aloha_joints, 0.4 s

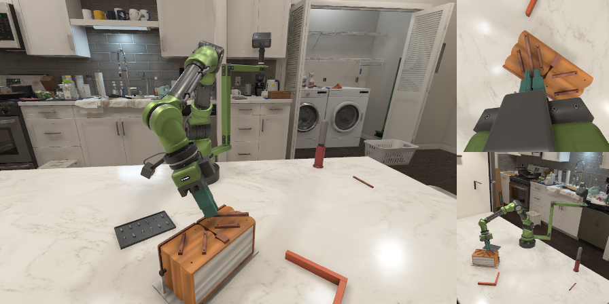R joints 25 32 -36 93 20 83 -142, 343 -297 138, 29 25 -92, 65 -76 0, 7. Camera 634 -599 417, -59 74 -33, 78 62 0
[0.442, 0.565, -0.627, 1.630, 0.349, 1.453, -2.472, 0.07]

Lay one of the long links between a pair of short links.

[0.433, 0.595, -0.640, 1.630, 0.368, 1.454, -2.511, 0.00]
